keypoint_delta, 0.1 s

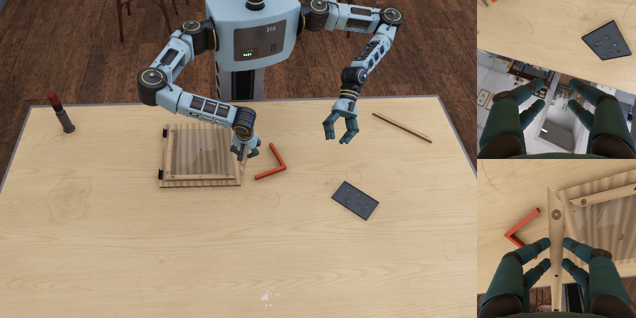R 35 1102 834, 5 97 22, -98 1 20, 14, tips 19 -15 130, 19 15 131, -19 15 130, -19 -15 131. L 348 1019 827, -26 54 -80, 94 32 -9, 36, tips 19 26 131, 19 -26 131, -19 -26 131, -19 26 131. Base. Camera 1995, 1 81 59, 100 -1 0

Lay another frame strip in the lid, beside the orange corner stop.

R497525525470505484497504474t500515493i500475487m500476487r500526487 L507483496526524520520516498t500500500i500500500m500500500r500500500 B500500500
